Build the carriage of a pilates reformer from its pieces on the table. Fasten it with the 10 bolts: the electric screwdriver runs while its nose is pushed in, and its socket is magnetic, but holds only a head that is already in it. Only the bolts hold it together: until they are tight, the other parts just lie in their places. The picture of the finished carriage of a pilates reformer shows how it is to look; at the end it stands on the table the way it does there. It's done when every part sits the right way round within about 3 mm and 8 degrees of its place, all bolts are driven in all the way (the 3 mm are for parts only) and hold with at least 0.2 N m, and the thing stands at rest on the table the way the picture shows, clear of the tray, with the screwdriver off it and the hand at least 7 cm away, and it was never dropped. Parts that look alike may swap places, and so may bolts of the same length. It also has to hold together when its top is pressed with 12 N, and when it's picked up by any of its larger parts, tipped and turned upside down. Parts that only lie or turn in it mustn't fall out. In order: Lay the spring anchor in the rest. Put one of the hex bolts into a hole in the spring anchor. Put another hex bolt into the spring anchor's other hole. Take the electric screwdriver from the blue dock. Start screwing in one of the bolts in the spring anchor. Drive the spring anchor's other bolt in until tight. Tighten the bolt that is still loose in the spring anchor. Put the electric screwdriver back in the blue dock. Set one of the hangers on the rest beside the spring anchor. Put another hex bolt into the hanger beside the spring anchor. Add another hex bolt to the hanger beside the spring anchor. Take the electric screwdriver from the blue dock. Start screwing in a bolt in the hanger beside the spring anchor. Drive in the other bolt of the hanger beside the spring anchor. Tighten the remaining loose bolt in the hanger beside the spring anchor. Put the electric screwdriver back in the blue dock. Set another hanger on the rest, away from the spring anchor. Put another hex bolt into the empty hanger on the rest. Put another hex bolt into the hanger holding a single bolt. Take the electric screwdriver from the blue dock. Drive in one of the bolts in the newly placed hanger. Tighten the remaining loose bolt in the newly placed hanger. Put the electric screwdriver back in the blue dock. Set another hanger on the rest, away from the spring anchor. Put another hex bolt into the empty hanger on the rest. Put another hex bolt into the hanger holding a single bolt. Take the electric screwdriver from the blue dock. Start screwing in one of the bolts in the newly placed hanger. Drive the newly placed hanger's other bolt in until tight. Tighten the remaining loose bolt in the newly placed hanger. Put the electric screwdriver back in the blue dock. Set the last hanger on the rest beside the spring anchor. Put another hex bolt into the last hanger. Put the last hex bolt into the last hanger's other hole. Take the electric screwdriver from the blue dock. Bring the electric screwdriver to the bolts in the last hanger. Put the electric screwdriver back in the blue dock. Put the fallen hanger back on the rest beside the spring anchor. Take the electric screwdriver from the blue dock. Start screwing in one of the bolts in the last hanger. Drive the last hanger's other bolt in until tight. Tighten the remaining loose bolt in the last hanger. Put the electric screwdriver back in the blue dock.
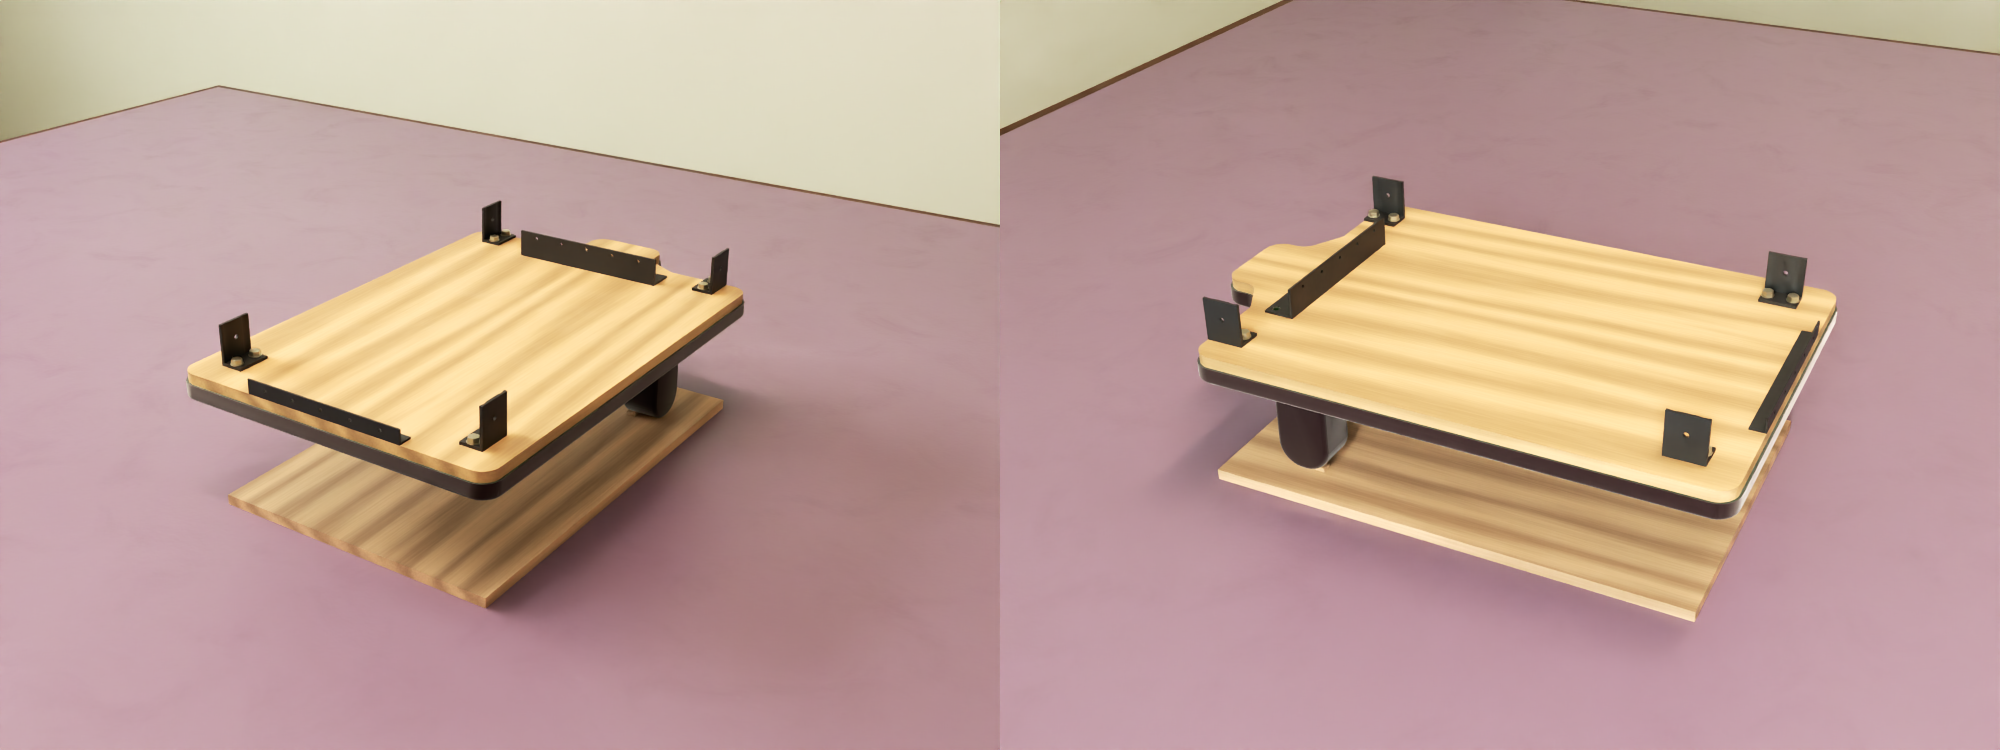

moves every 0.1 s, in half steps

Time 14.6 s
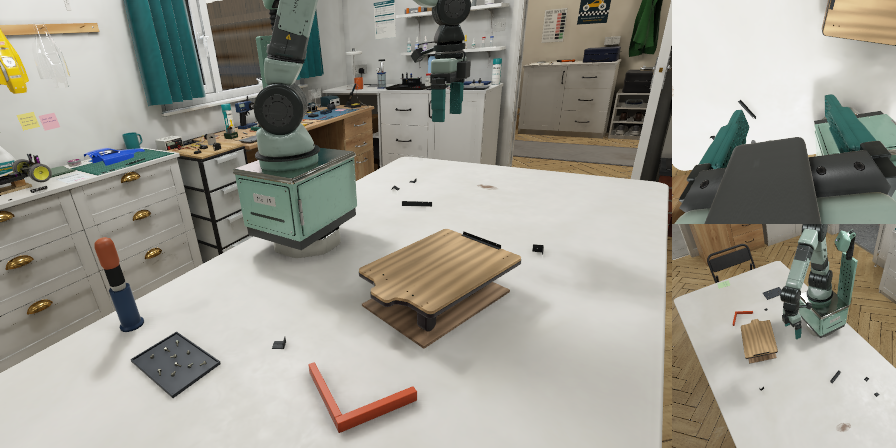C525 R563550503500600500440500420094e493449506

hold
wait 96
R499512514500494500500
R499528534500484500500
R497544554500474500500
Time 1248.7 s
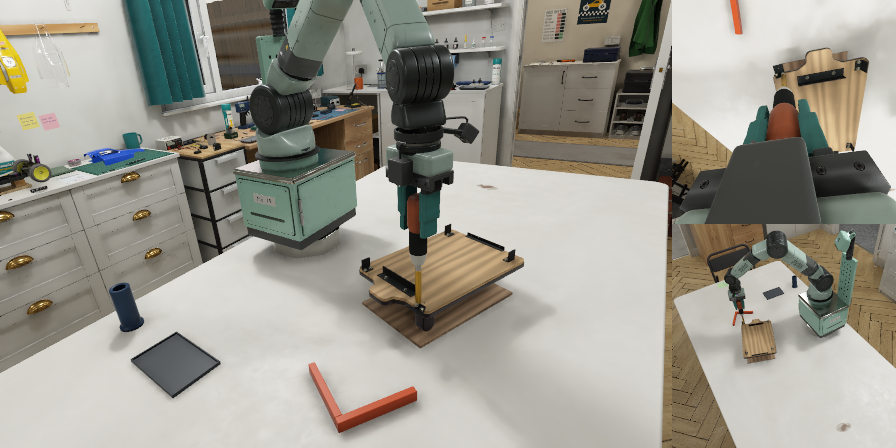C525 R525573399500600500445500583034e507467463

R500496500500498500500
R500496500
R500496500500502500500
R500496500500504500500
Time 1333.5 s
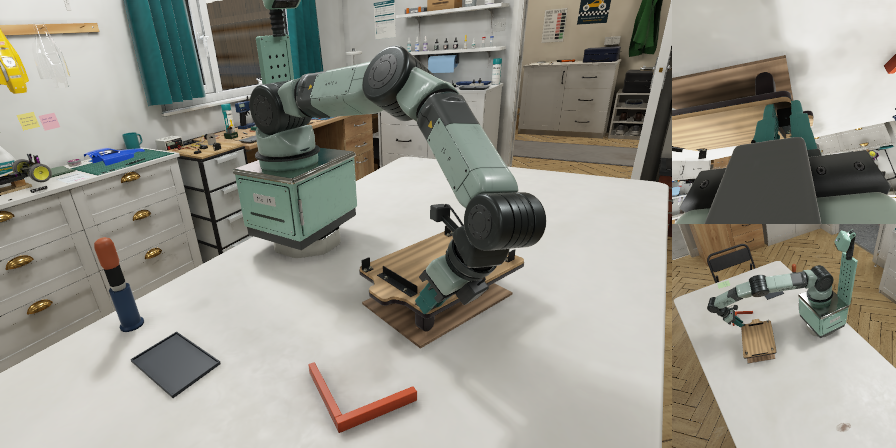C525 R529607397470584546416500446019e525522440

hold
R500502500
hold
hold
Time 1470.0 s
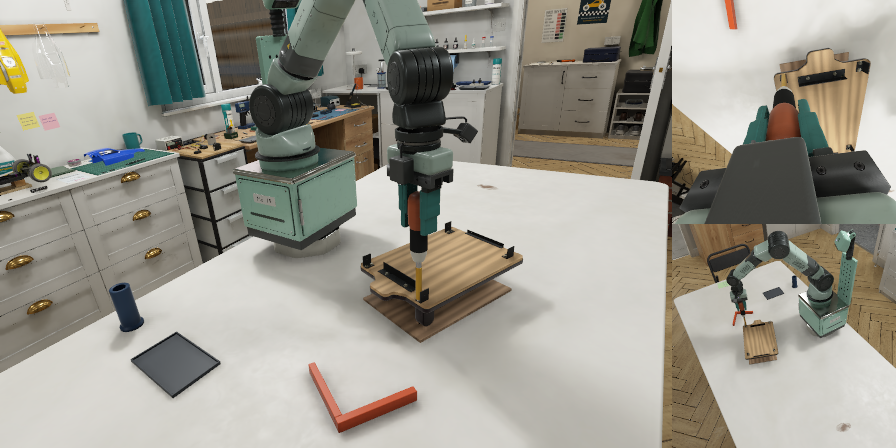C525 R526574403500600499445501583034e509467466

hold
hold
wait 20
R500494500
R500484500
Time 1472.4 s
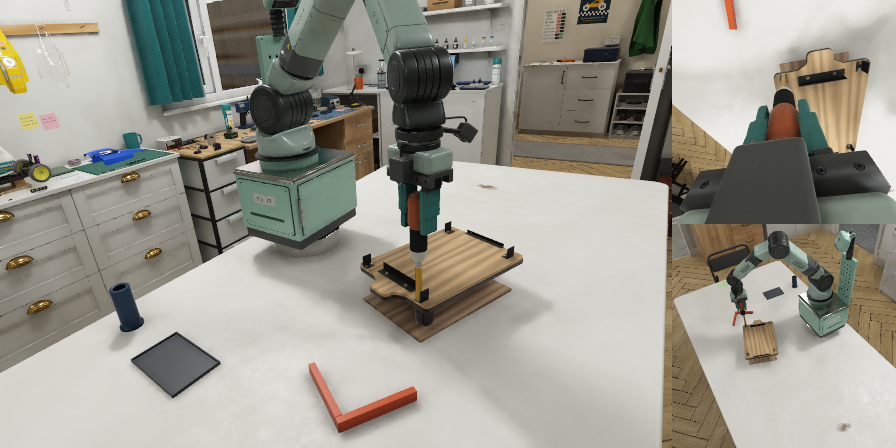C525 R526574403500600500445500584034e508467466

R500472500
R500462500
R490460501
R465470505
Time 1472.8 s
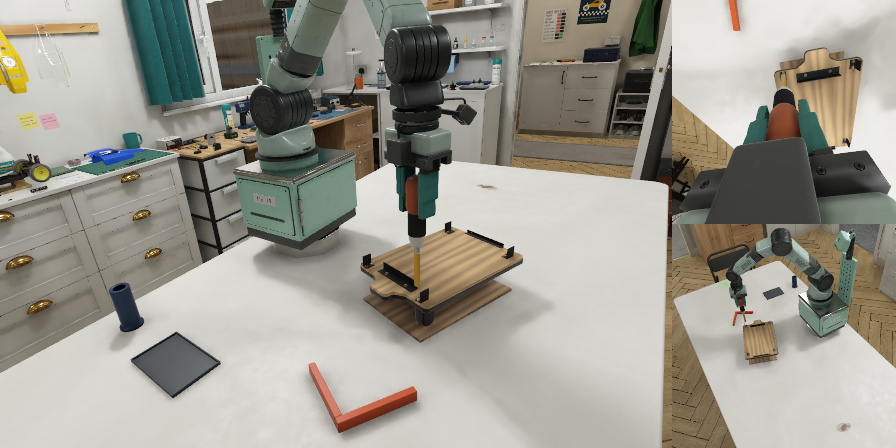C525 R526567403500600499445501584034e506464469

R437484510
R412488516
R396488518
R390490518
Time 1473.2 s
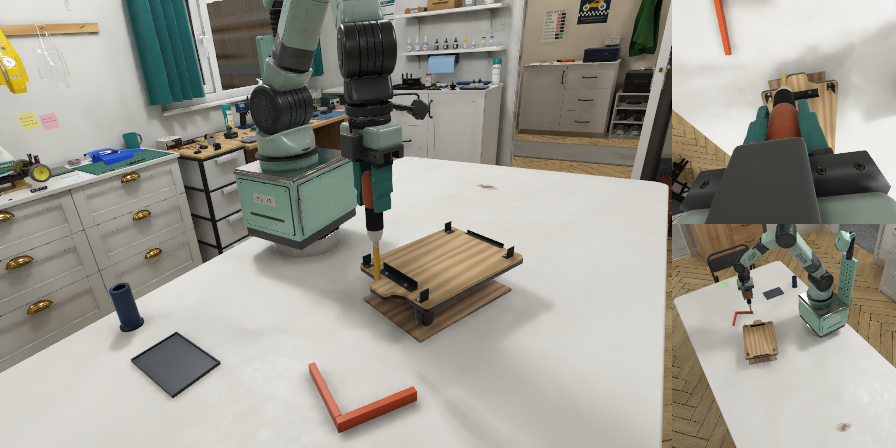C525 R509564406500600499445501584034e497458472

R388492517
R388492519
R388494519
R388496517
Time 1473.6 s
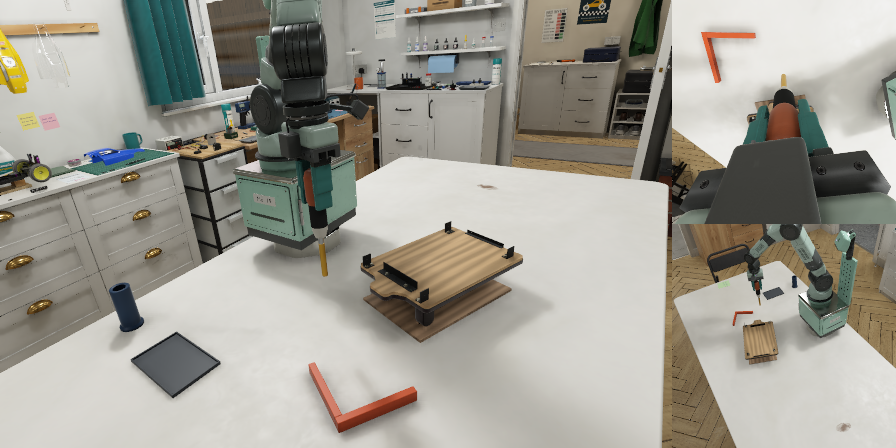C525 R486563411501600499445501583034e486453474

R384496515
R386496515
R390496516
R390496518
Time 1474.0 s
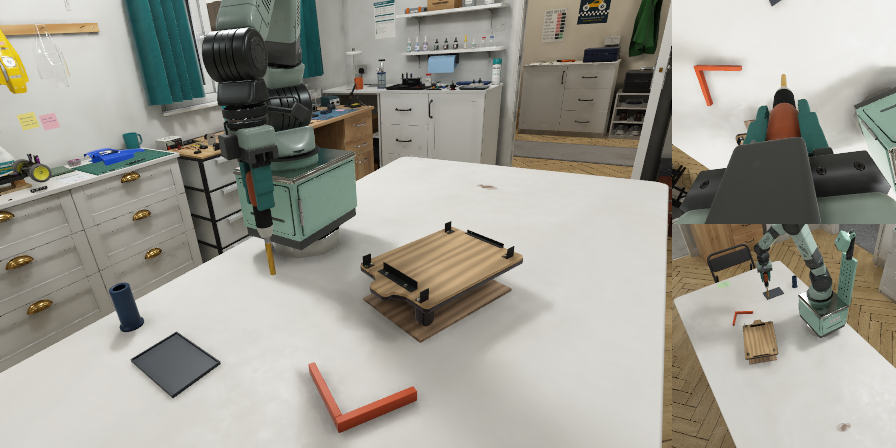C525 R459563415500600499445501583034e477451475

R388498517
R390498518502502502500
R394498518
R396496518
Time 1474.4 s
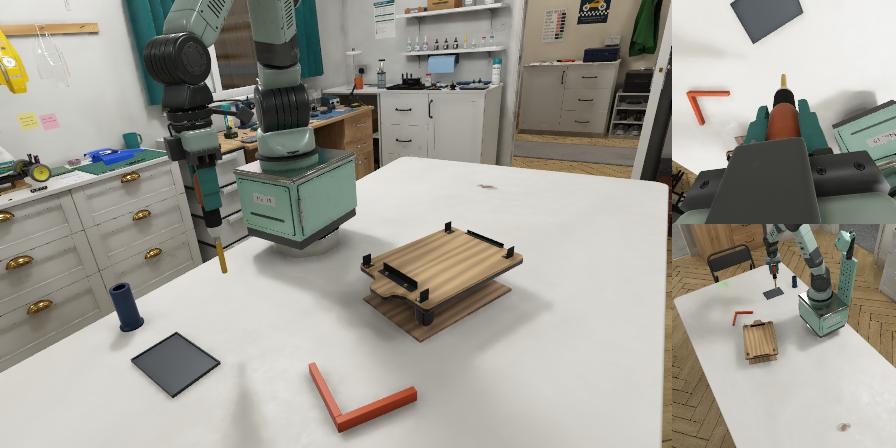C525 R436563419500600500446500584034e469451473

R394496518
R388496515
R386500515
R388502517
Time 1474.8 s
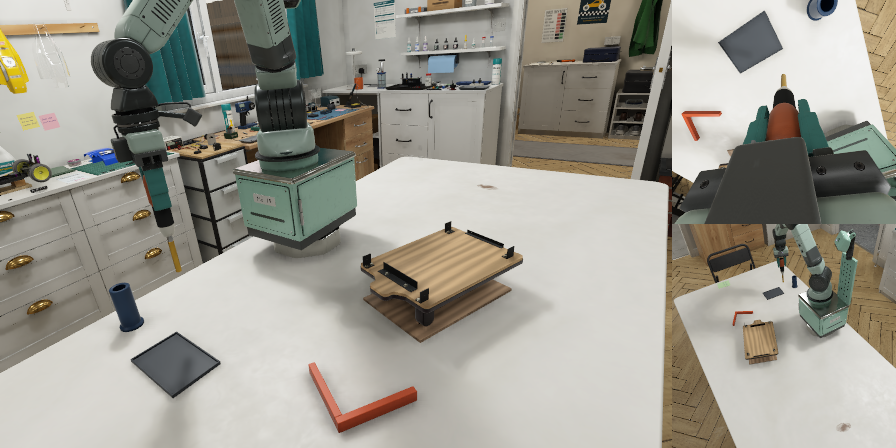C525 R412562423500600500446500584034e461453468

R390502520
R390504520
R392508518
R404508515
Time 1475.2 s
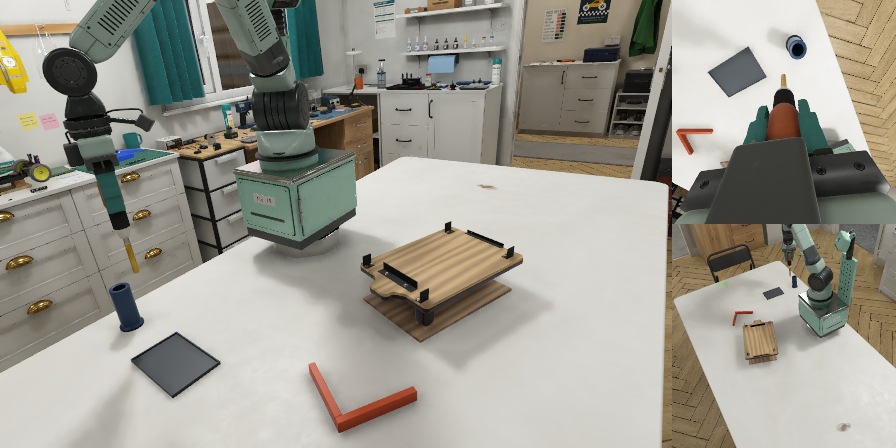C525 R390564427500600500446500584034e450457461

R416508512
R441510506
R464520503
R486534501
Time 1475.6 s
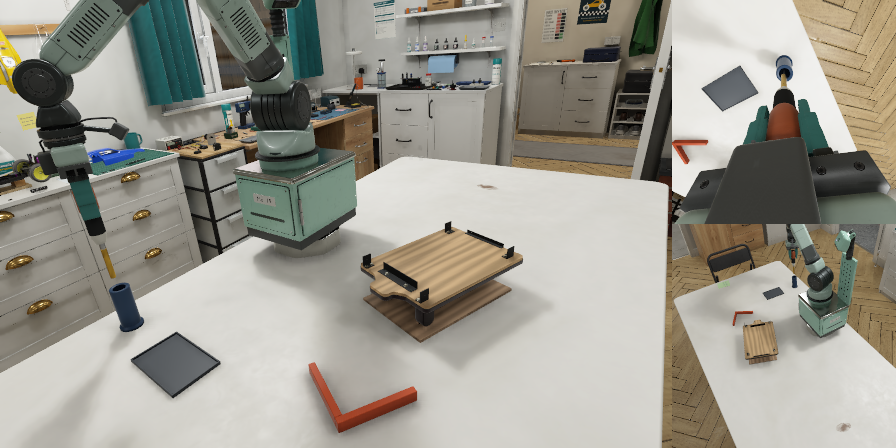C525 R379568429500600500446500584034e441462457

R498550500
R502562502
R502564504
R502558504
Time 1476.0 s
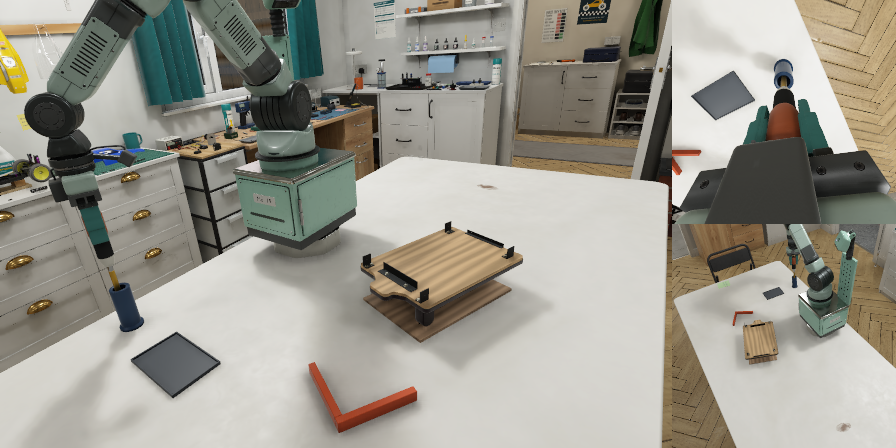C525 R379581429499600500446500584034e437467452

R500548502
R500538500
R502526500
R502512500
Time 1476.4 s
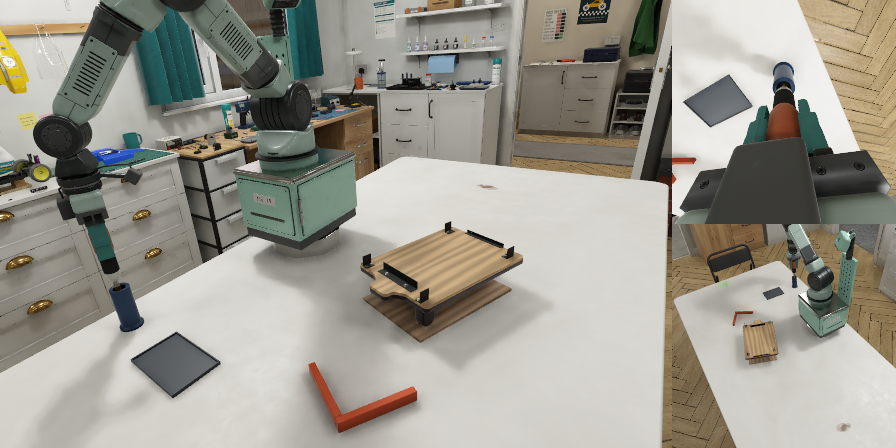C525 R379588429499600500446500584034e433471449

hold
hold
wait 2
R500502500
R502512500
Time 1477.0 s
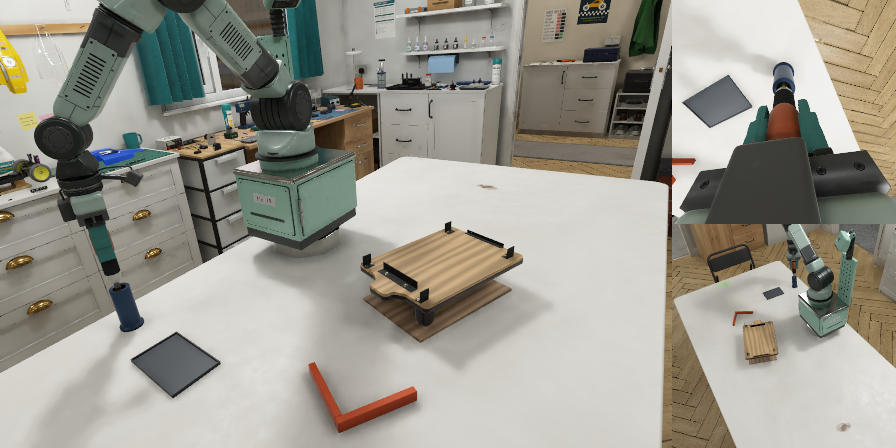C525 R379589429499600500446500584034e433471449

R502520502
R502522502
R502518500
R502514498
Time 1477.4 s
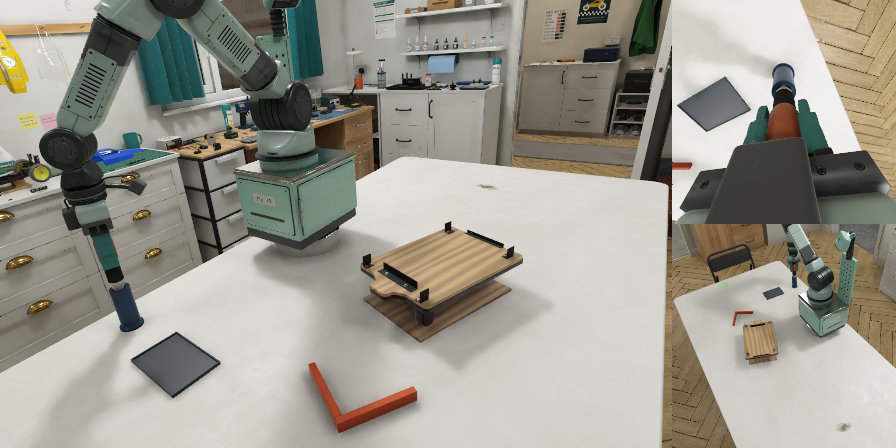C525 R379594429499600500446500584034e431474448

R500510500
R500506500
R498504500500500500528
R500502500
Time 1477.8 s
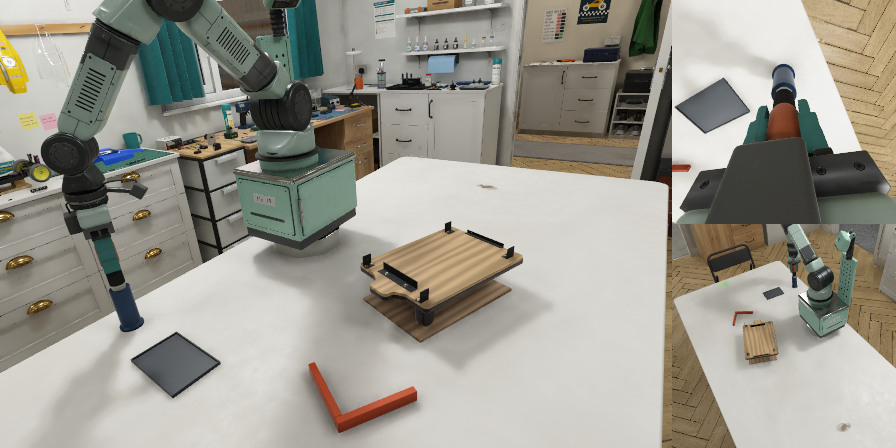C525 R379595429499600500446500584034e430475447

R500500500
hold
hold
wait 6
Re489496509
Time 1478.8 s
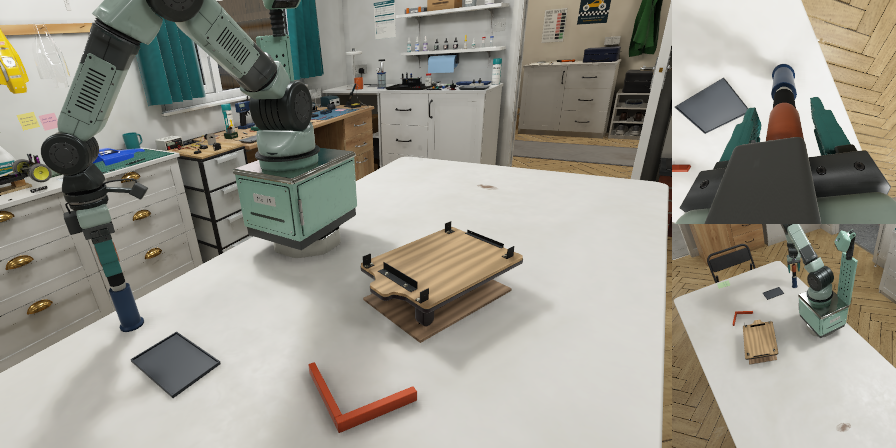C525 R379595430499600500446500584062e430475447

hold
hold
hold
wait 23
R500494500
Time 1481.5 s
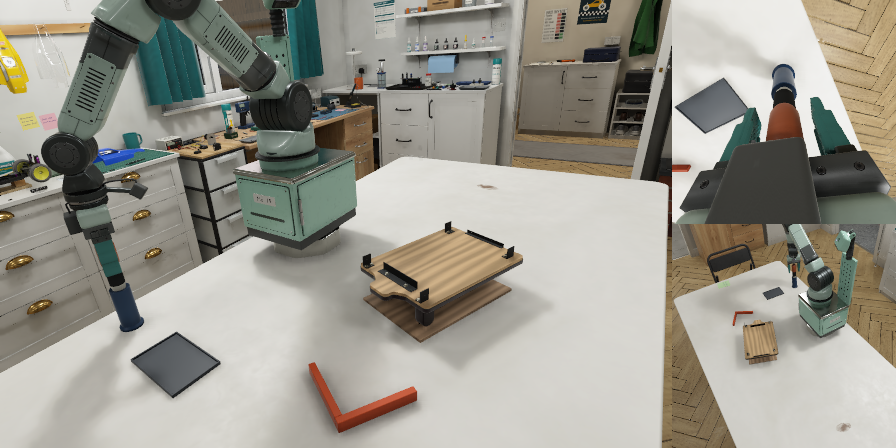C525 R379595429500600500446500584062e429474448

R500478500
R500456498
R500432498
R500414498
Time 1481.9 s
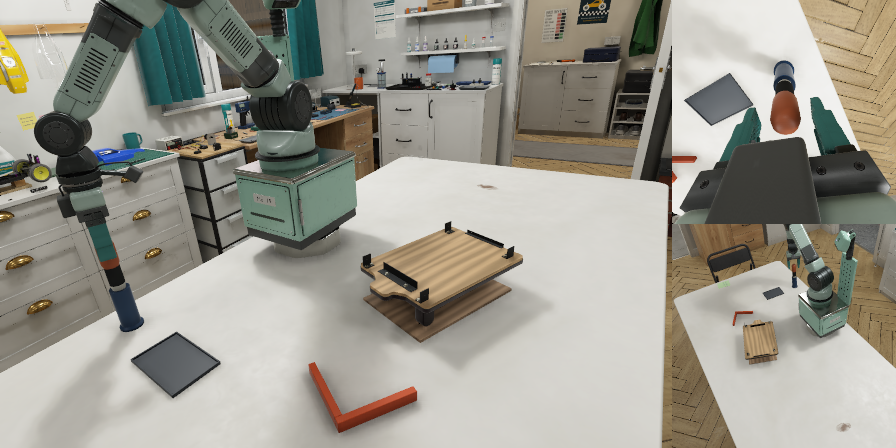C525 R379584429499600500446500584062e433470451

R500408502
R498418504
R498442502
R500464500
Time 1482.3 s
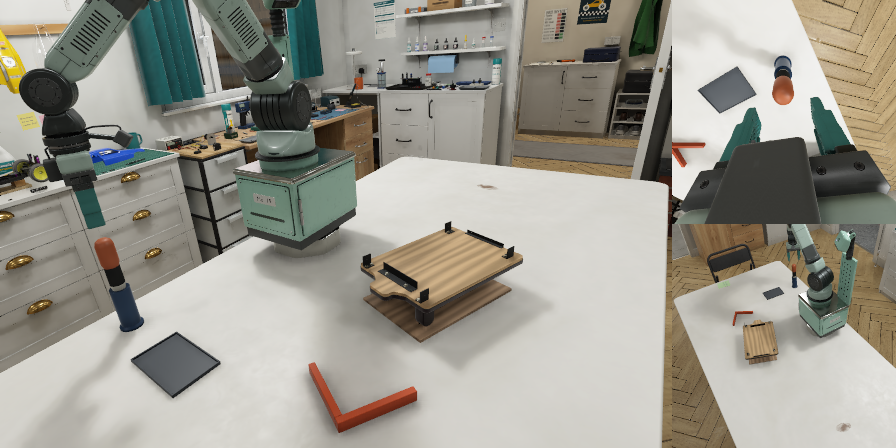C525 R379569430499600500446500584062e439462458

hold
R500496500
hold
hold
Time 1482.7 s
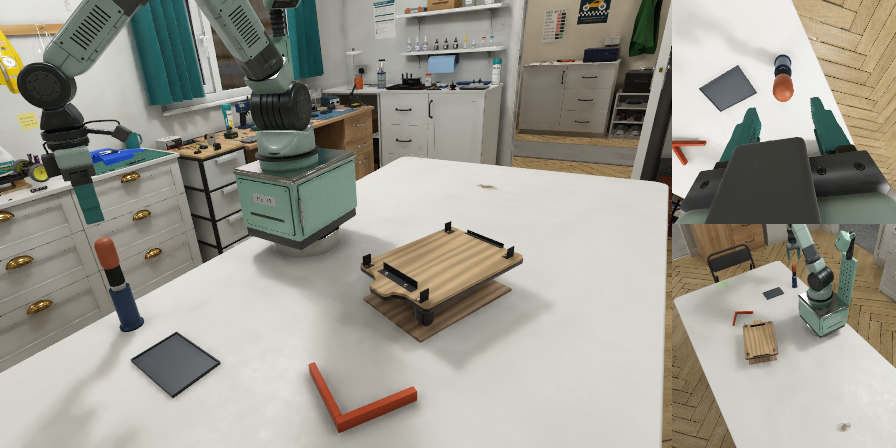C525 R379568430499600500446500584062e440462459

hold
hold
hold
hold
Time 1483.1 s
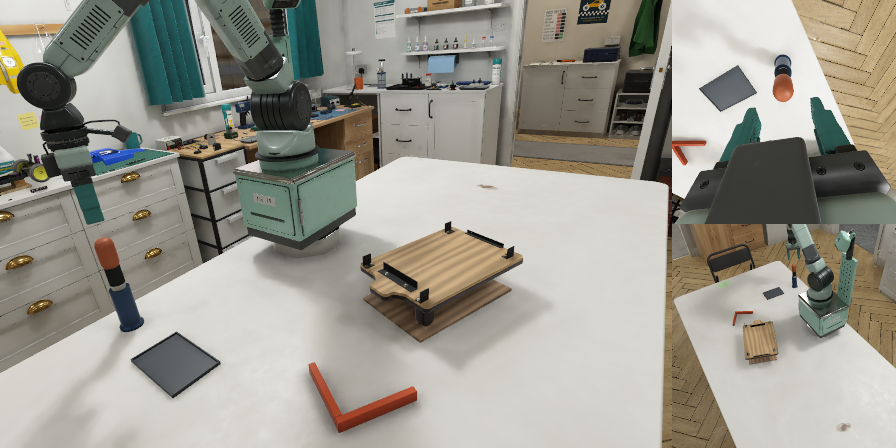C525 R379568430499600500446500584062e440462459

done
